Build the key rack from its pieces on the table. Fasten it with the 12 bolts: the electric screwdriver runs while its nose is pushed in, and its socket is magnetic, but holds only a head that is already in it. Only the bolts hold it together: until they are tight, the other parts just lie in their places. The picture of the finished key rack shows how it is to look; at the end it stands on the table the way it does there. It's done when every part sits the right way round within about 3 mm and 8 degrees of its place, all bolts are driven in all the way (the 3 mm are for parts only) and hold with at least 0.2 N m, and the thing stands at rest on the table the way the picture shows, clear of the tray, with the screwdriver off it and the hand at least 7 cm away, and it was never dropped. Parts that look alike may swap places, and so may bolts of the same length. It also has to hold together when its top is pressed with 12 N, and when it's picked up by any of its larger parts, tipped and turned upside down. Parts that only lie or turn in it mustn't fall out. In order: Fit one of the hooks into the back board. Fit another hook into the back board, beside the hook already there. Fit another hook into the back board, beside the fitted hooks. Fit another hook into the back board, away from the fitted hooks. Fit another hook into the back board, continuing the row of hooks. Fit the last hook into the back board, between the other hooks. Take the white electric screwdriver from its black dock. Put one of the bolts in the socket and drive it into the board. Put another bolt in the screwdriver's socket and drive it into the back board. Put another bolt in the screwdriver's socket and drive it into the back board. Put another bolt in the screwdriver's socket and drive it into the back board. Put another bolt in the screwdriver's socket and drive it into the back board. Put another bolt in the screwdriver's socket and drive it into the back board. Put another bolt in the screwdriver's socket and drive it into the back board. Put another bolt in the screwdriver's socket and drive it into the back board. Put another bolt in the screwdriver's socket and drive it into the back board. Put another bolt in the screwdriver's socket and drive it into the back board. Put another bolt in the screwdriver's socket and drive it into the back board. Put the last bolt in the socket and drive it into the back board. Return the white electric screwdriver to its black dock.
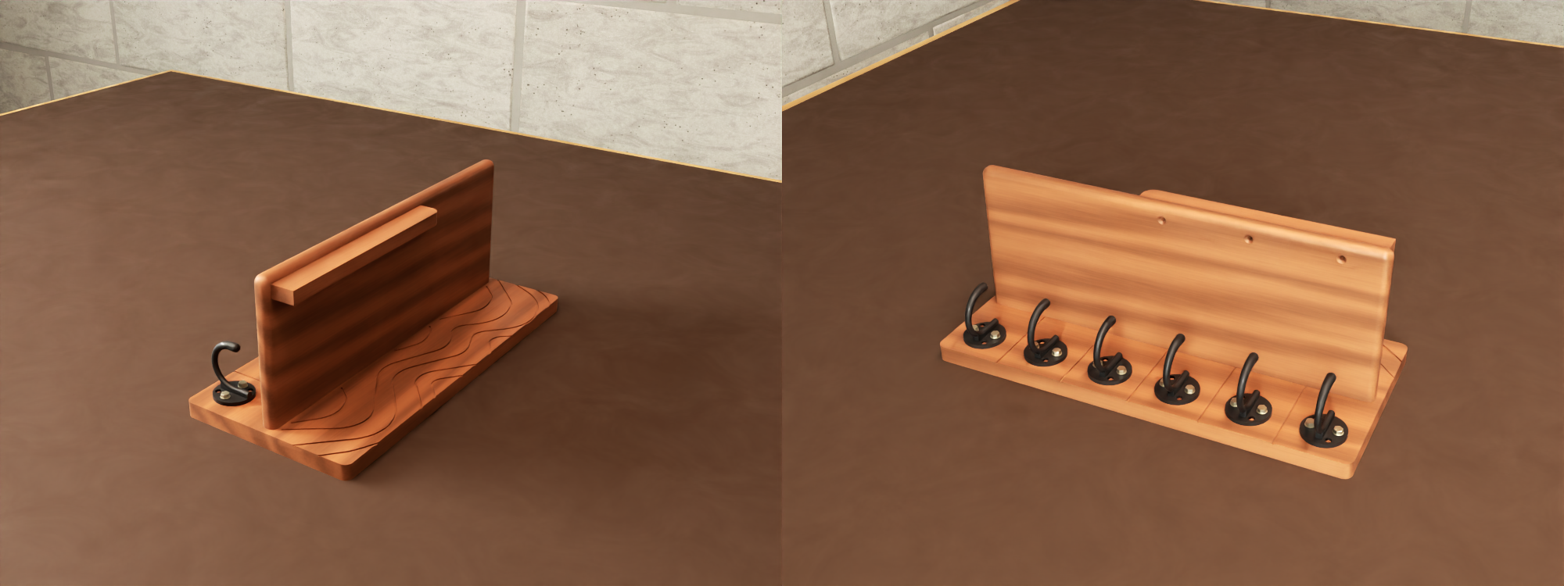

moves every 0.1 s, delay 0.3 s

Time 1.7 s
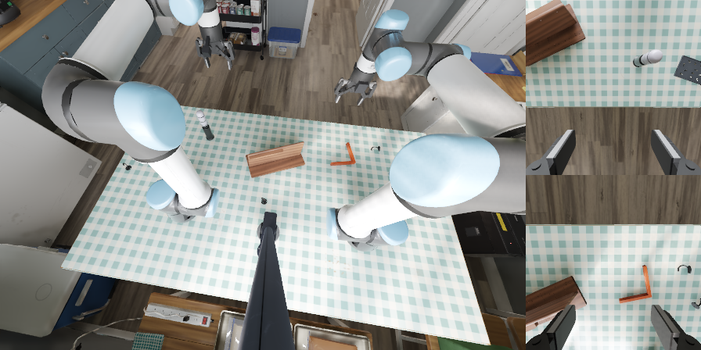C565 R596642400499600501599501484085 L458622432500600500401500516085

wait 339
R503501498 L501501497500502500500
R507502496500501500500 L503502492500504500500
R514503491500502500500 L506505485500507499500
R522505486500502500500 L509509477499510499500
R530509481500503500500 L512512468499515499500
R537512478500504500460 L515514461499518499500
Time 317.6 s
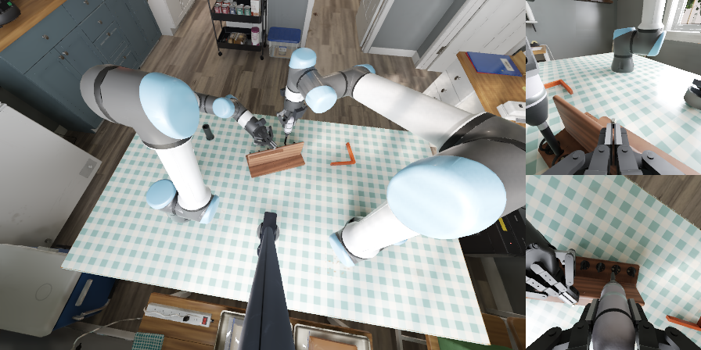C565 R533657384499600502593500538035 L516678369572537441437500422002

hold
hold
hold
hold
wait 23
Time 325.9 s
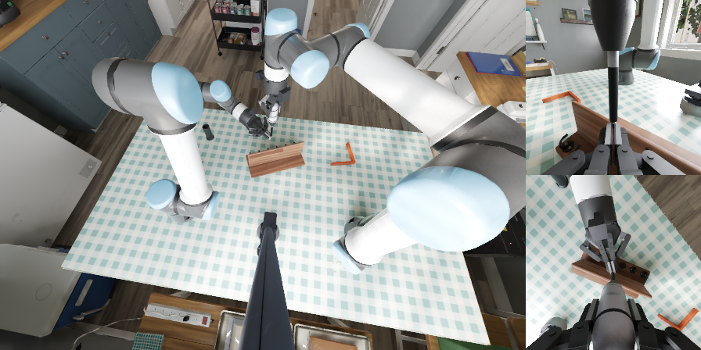C565 R514631377499600502579499562035 L511672379575524438437500423002

R501499502499496500500
R500500502500497500500
R498500501
R498501500501503500500
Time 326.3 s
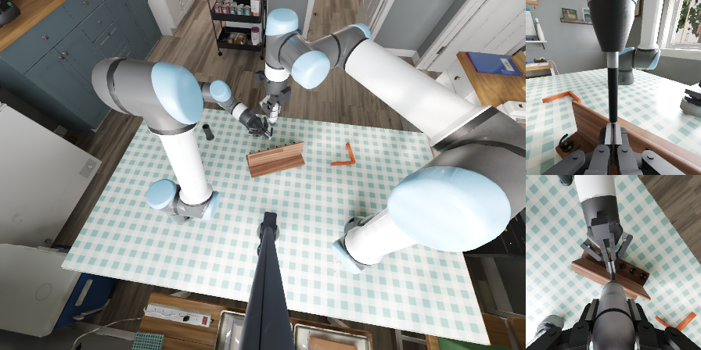C565 R514631377498600501575500566035 L511672379575524439437500423002

R500501499501508500500
R501501499501511500500
R501502499500512500500
R500502499500510500500
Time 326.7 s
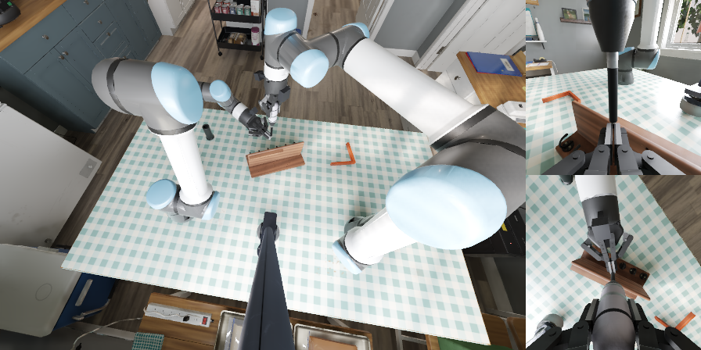C565 R514631377499600501576500564035 L511672379575524439437500423002

hold
R500500500
hold
hold
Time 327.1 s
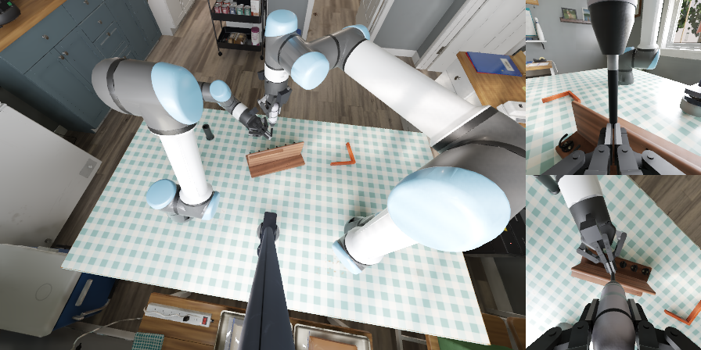C565 R514632376499600502585500552035 L511672379575524439437500423002

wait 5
L500499500500500500514
L500500500500500500504
hold
R500498500 L498500501
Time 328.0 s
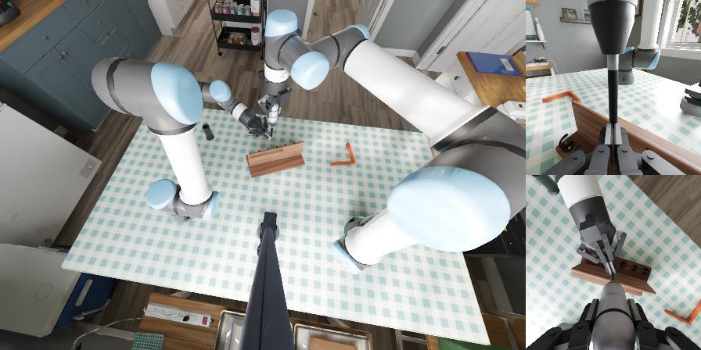C565 R514632377499600502585500552035 L511672379575524439437500423002

R501497501 L496500503
R503500502 L492499505501500500500
R506506503 L486498507502500501500
R510514504 L477496510503500503500
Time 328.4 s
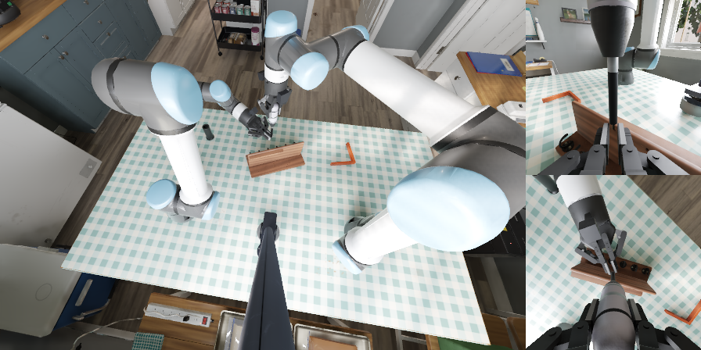C565 R514632377499600502585500552035 L511672379575524439437500423010

R514522505 L468496513505501504500
R518530506 L460496515508501506500
R520536507 L456496516509501508500
R518538506 L452497516510502508500
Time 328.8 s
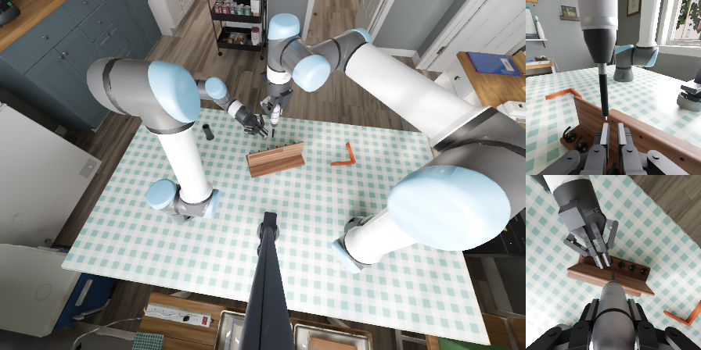C565 R516635378499600502585500552035 L504671382575528440437501422010

R514536505 L450499515511502509503
R508531504 L449500514511502509500
R505527503 L450501514511503509500
R502521501 L450503515511503509500
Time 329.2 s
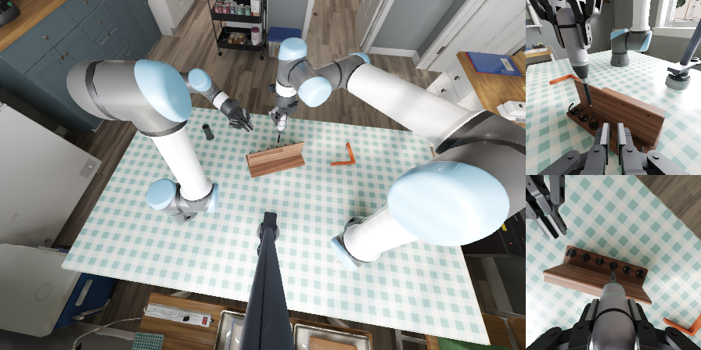C565 R524651380499600501585500552035 L486669389571542443436505424010

R499516500 L450504516511503510503
R498510499 L449505516511503510503
R499505500 L449506516510503510494
R500502500 L449508516510502510500
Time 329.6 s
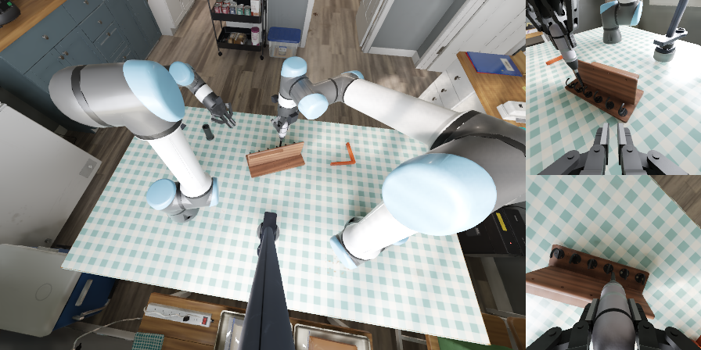C565 R527663382499600502585500552035 L464670396564559450433510426010

L449510516511503510500
L449512517511503510500
L448512518510503511500
L450512516510503511500
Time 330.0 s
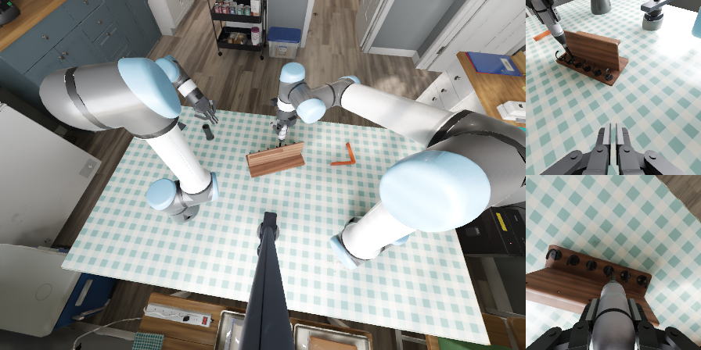C565 R527667382499600502585500552035 L441672403553574459429512430005

L450511515510504511500
L451512514510504511500
L450514514510503511500
L452516514510503511500
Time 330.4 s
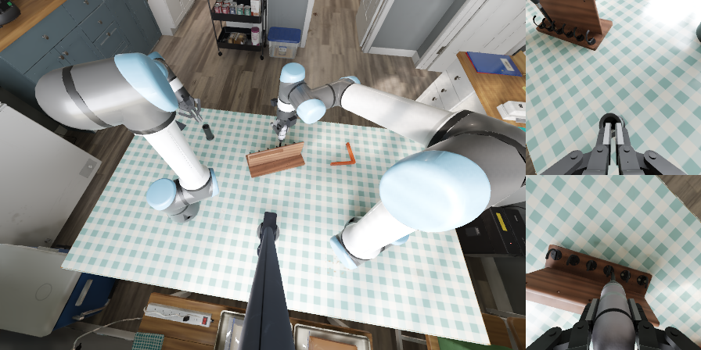C565 R527667382499600502585500552035 L419677411541586469425512435005

L452519514510504511500
L452520515510504511500
L452519515510503511500
L454519515510503511500
